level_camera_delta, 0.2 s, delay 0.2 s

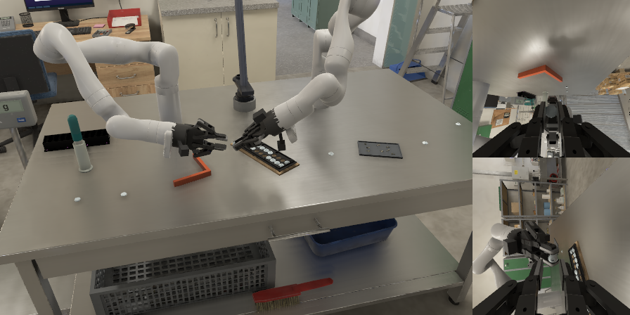R -68 634 1077, 98 17 -5, -17 98 1, 26. L 0 638 1077, -82 57 4, -5 0 -100, 18. Camera 778, -1 54 84, 100 2 0

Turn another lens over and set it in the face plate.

R508503501499504500500 L500500499500500500495
